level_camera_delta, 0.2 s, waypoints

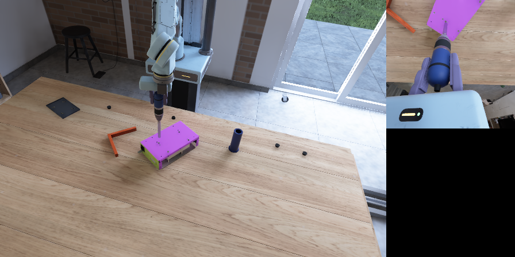R -67 533 699, -1 100 0, 100 1 -1, 34. Base. Camera 825, 5 69 73, 100 -7 0

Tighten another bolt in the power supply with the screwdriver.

R495502496500500500466
